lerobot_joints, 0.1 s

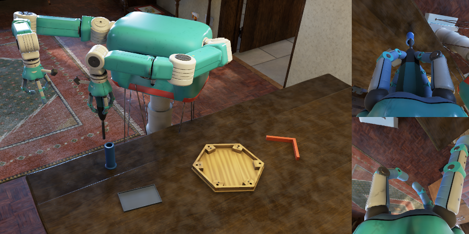R joints 76 79 -58 108 -80 97 -96, 432 -350 279, 1 0 -100, 79 -61 0, 16, tips 0 -15 111, 95 0 110, 0 15 111, -96 0 109. L joints 103 15 -70 72 -82 95 -49, 437 -61 284, 1 0 -100, -61 -79 -1, 26, tips 0 20 121, 19 0 122, 0 -20 122, -20 0 122. Torso joints 434. Base. Camera 1462 579 1104, -77 -26 -58, -35 94 4
{"right_j1.pos": 75.6, "right_j2.pos": 79.2, "right_j3.pos": -58.1, "right_j4.pos": 107.8, "right_j5.pos": -79.5, "right_j6.pos": 96.6, "right_j7.pos": -96.0, "right_grip.pos": 13, "right_thumb_x.pos": 0.0, "right_thumb_y.pos": -14.8, "right_thumb_z.pos": 111.1, "right_index_x.pos": 95.0, "right_index_y.pos": 0.0, "right_index_z.pos": 109.6, "right_middle_x.pos": 0.0, "right_middle_y.pos": 14.9, "right_middle_z.pos": 111.3, "right_ring_x.pos": -95.8, "right_ring_y.pos": 0.0, "right_ring_z.pos": 108.7, "left_j1.pos": 102.7, "left_j2.pos": 14.7, "left_j3.pos": -70.0, "left_j4.pos": 71.7, "left_j5.pos": -81.9, "left_j6.pos": 95.0, "left_j7.pos": -49.0, "left_grip.pos": 21, "left_thumb_x.pos": 0.0, "left_thumb_y.pos": 20.1, "left_thumb_z.pos": 121.5, "left_index_x.pos": 19.5, "left_index_y.pos": 0.0, "left_index_z.pos": 122.0, "left_middle_x.pos": 0.0, "left_middle_y.pos": -19.8, "left_middle_z.pos": 122.4, "left_ring_x.pos": -20.0, "left_ring_y.pos": 0.0, "left_ring_z.pos": 122.3, "t1.pos": 433.9, "forward.pos": 0.0, "left.pos": 0.0, "turn_left.pos": 0.0}

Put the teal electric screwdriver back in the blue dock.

{"right_j1.pos": 75.6, "right_j2.pos": 79.3, "right_j3.pos": -58.1, "right_j4.pos": 107.9, "right_j5.pos": -79.5, "right_j6.pos": 96.5, "right_j7.pos": -96.0, "right_grip.pos": 13, "right_thumb_x.pos": 0.0, "right_thumb_y.pos": -14.5, "right_thumb_z.pos": 111.1, "right_index_x.pos": 97.2, "right_index_y.pos": 0.0, "right_index_z.pos": 107.4, "right_middle_x.pos": 0.0, "right_middle_y.pos": 15.2, "right_middle_z.pos": 111.0, "right_ring_x.pos": -95.4, "right_ring_y.pos": 0.0, "right_ring_z.pos": 109.4, "left_j1.pos": 100.1, "left_j2.pos": 16.6, "left_j3.pos": -71.5, "left_j4.pos": 75.7, "left_j5.pos": -83.4, "left_j6.pos": 93.5, "left_j7.pos": -47.9, "left_grip.pos": 9, "left_thumb_x.pos": 0.0, "left_thumb_y.pos": -8.0, "left_thumb_z.pos": 103.4, "left_index_x.pos": -21.5, "left_index_y.pos": -3.0, "left_index_z.pos": 87.0, "left_middle_x.pos": 1.0, "left_middle_y.pos": 21.2, "left_middle_z.pos": 88.4, "left_ring_x.pos": 20.9, "left_ring_y.pos": -3.0, "left_ring_z.pos": 87.3, "t1.pos": 433.9, "forward.pos": 0.0, "left.pos": 0.0, "turn_left.pos": 0.0}
